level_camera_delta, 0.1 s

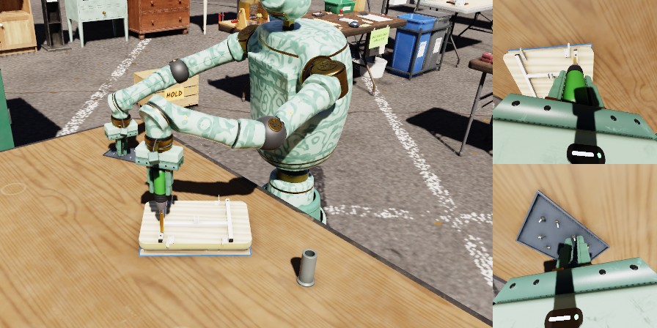R -420 833 1632, -6 99 9, -84 0 -54, 10. L -184 653 1080, 0 100 0, -98 0 22, 33. Base. Camera 849, 3 47 88, 100 -6 0

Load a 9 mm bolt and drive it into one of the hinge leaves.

R500500500 L500499500500500500490 B500500500
